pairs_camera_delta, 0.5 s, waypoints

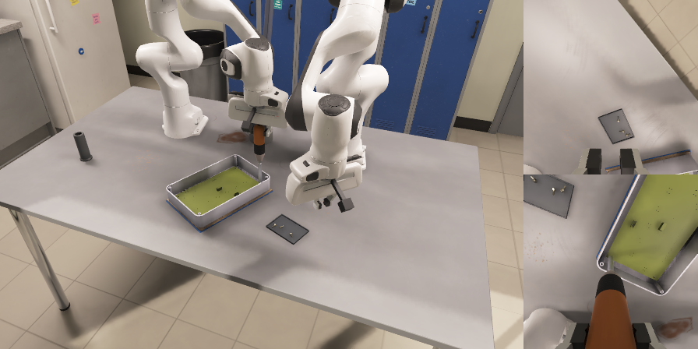R -8 -139 1263, 2 80 59, -93 -21 31, 36. L 157 73 1013, 0 80 60, -92 24 -32, 16. Camera 880, -1 -81 -59

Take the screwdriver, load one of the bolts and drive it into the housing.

R: position x=+0 y=+2 z=+2 rotation rx=+0.3 ry=+0.0 rz=+0.1 grip=-36
